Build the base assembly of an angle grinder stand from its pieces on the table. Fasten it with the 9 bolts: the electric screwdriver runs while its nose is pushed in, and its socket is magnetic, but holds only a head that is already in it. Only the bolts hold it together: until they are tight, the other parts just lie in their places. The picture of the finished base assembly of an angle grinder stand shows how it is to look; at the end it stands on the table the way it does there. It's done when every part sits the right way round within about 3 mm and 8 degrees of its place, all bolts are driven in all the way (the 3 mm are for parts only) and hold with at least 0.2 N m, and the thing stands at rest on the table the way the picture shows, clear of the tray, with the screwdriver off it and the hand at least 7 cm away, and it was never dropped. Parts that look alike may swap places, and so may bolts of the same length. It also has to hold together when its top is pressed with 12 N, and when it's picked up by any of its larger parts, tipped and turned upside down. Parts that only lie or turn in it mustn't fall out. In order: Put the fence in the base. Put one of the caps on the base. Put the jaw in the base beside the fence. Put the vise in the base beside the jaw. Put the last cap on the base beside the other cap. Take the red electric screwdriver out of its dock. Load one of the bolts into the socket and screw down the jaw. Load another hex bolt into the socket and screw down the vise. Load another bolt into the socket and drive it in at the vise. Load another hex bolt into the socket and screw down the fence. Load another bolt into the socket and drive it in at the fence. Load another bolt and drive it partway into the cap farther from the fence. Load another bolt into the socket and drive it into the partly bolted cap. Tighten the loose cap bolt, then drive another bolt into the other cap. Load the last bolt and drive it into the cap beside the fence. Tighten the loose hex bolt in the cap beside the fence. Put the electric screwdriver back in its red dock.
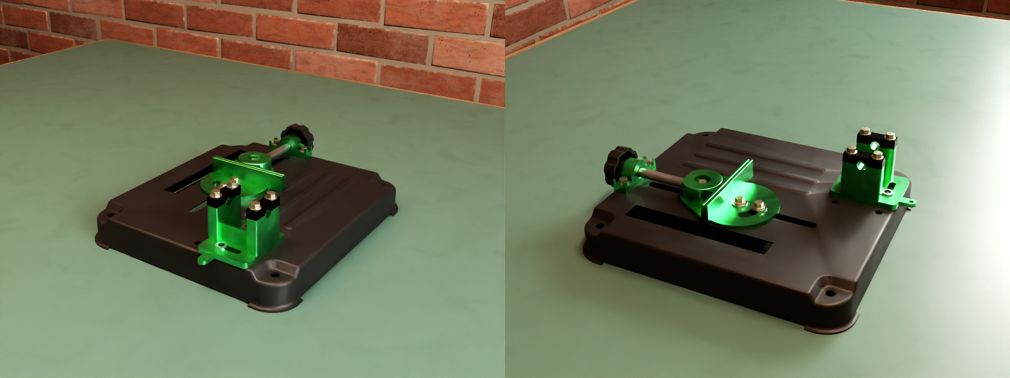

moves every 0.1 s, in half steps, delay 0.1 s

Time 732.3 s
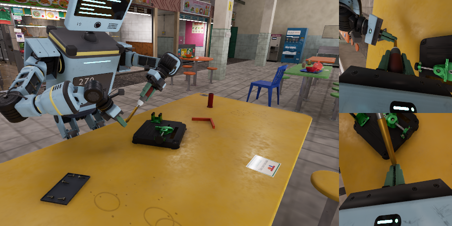C520 R450599469544581539567500426004e351570441 L469572487447570452547571553030e497548589

R502498501 L500500500463548468500
R502498501 L503500499463548468500
L502500501465546470500
R500498500 L502500501468542472500e498502499
L500500500482524483500
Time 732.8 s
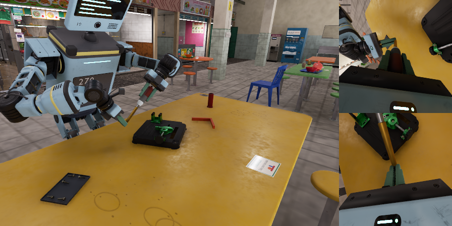C520 R451599470544581539567500426004e351570441 L470572487447570452580561501030e496551589

L500500500494508494500
hold
hold
hold
hold
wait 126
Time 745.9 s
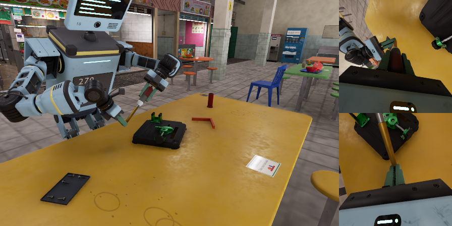C520 R451599470544581539567500426004e351570441 L470572487447570452581559497030e496551589

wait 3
R500500500500500500515
R500500500500500500503
R500500500500500500506
hold
R498502499500500500503
R498500499
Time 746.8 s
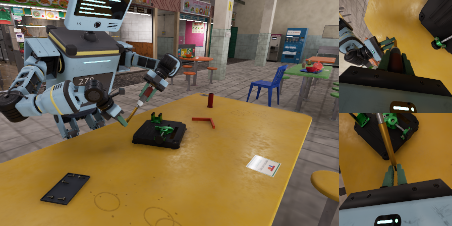C520 R451599470544581539567500426014e351570441 L470573487448571452581558497030e496551589

R497496498
R490490493498498499500
R484488485497494501500
R474492471493482500500 L504498505504496501500
R466498458486470500505 L511498509508492498500
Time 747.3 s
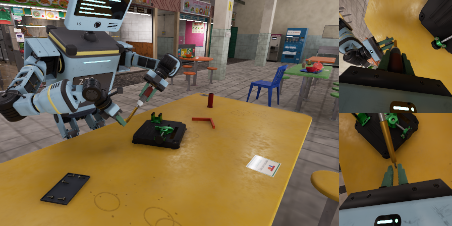C520 R449597468543581539568499427013e350569440 L470572487448571452581558497030e496551589

R456510444477458499500 L521498519519488493500
R448524434472446498497 L531498530530480491500
R443532426469438499500 L543496540538472487500
R441534422467436500500 L552496549543466483500
R439534421465434498500 L558494553545460479500
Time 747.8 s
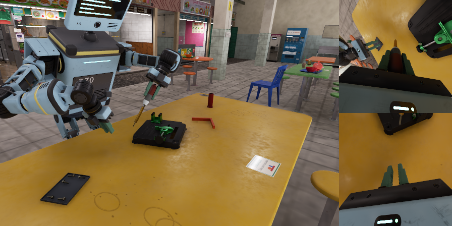C520 R435602449526590534594484471015e344564438 L478572495463586464583548528030e498540590

R439536421465434498500 L558492553543458478500e502442501
R441538422465434498500e473490494 L557494552540458476500
R442538421465434498500 L553498550537460474500
R446532419465434498504 L546506540529466478500
R447538421466434501500 L535526530521474483500
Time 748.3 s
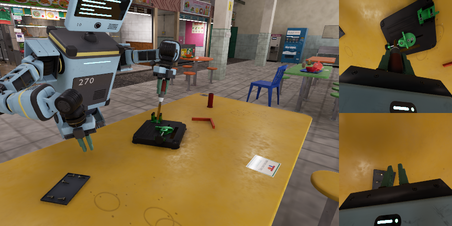C520 R419612427512598514591484537015e336561437 L493571509492599492570511570030e497528590

R454538424468440501500 L522534517512484489500
R462538434472448498497 L509536508506492494500
R472534452479460498500 L504530505
R482526466486474500500 L502518501
R491522482491486499500 L500510500500500500500
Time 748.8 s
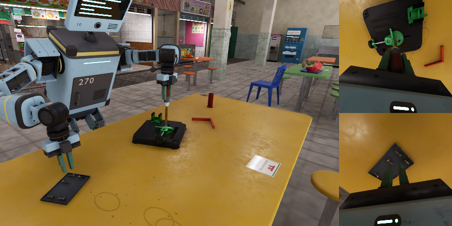C520 R408622410510599495563498578016e329561437 L497580513500600500562500578030e498531590

R497516493496494499500 L500506500
R501510498 L500502500
R501506498 L499502502
hold
R500502500
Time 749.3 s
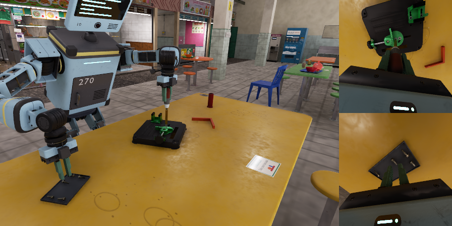C520 R407625408511599492559500581016e329562437 L497582513500600500562500578030e498532590

hold
R500502500
hold
hold
hold
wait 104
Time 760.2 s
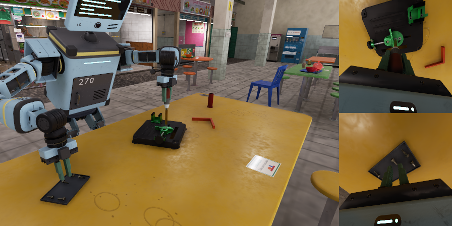C520 R407626408511599492559500580016e329562437 L497582513500600500562500578030e498532590

hold
hold
hold
hold
hold
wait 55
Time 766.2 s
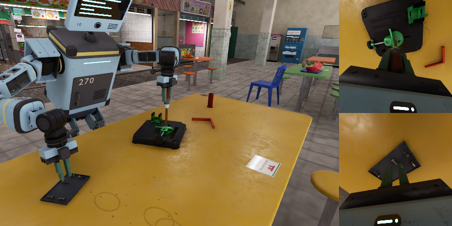C520 R407626408511599492559500580016e329562437 L497582513500600500562500578030e498532590

hold
hold
hold
hold
hold
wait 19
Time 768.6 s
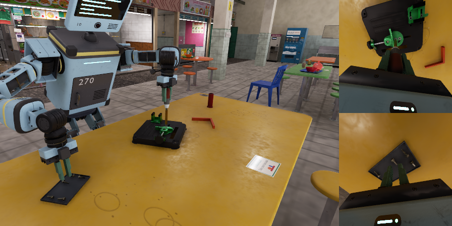C520 R407626408511599492559500580016e329562437 L497582513500600500562500578030e498532590

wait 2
R500502500 L500500500
R500506500 L500502500
R500512500 L499504502
R501516498499500497500 L499506502
R503518499 L499506502
R501516498 L500504500
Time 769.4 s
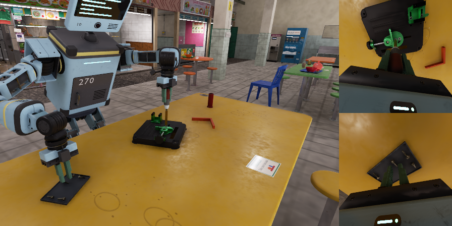C520 R408629408512599492559500580016e329563438 L497584513500600500562500578030e498533591

R500514500 L500504500
R502512501
R502510501 L500502500
R500506500
R500504500 L500504500
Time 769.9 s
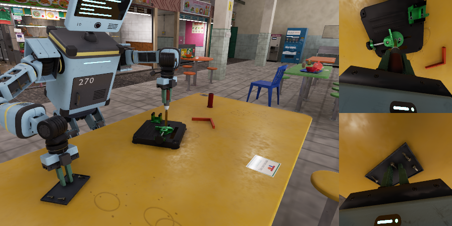C520 R408632408512599492559500580016e330564438 L497584513500600500562500578030e498533591

L500506500
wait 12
L500502500
L502498501
L502496501
hold
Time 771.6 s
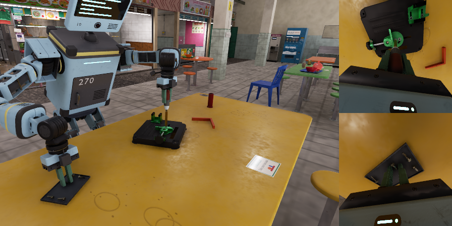C520 R408632408512599492559500580016e330564438 L497584514500600500562500578030e498533591

L498496499501500498500
L498498499
L500502500
L502504501
L500504500
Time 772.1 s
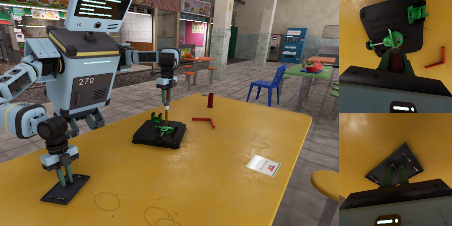C520 R408632408512599492559500580016e330564438 L497585514500600500562500578030e498533590

L500502500
L500502500
hold
hold
hold
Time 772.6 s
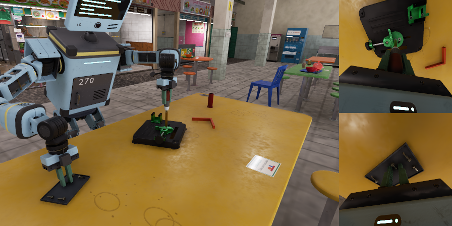C520 R408632408512599492559500580016e330564438 L497585514500600500562499578030e498534590

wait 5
R500500500500500500494
hold
L500500500
hold
R500500500500500500490
L500500500
